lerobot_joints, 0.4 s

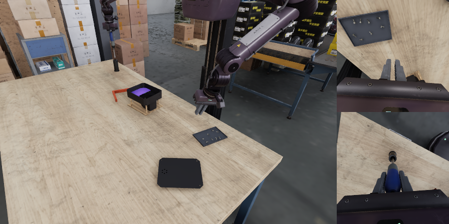R joints 81 79 -115 38 -66 25 -156, 300 -749 1031, 0 0 -100, -50 86 1, 30. L joints 56 70 -100 96 -38 3 -6, 377 300 900, 5 -35 -94, 90 -40 19, 9. Torso joints 925. Base. Camera 962 785 1394, -53 -64 -55, -78 63 1
{"right_j1.pos": 81.3, "right_j2.pos": 79.1, "right_j3.pos": -115.4, "right_j4.pos": 37.9, "right_j5.pos": -66.2, "right_j6.pos": 25.1, "right_j7.pos": -155.8, "right_grip.pos": 27, "left_j1.pos": 56.4, "left_j2.pos": 69.9, "left_j3.pos": -100.4, "left_j4.pos": 95.6, "left_j5.pos": -38.3, "left_j6.pos": 3.4, "left_j7.pos": -5.5, "left_grip.pos": 8, "t1.pos": 924.9, "forward.pos": 0.0, "left.pos": 0.0, "turn_left.pos": 0.0}

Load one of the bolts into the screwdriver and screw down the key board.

{"right_j1.pos": 82.1, "right_j2.pos": 79.4, "right_j3.pos": -115.3, "right_j4.pos": 38.1, "right_j5.pos": -66.9, "right_j6.pos": 24.4, "right_j7.pos": -156.2, "right_grip.pos": 0, "left_j1.pos": 60.9, "left_j2.pos": 68.5, "left_j3.pos": -108.8, "left_j4.pos": 95.6, "left_j5.pos": -37.2, "left_j6.pos": -1.5, "left_j7.pos": -39.7, "left_grip.pos": 9, "t1.pos": 922.4, "forward.pos": 0.0, "left.pos": 0.0, "turn_left.pos": 0.0}
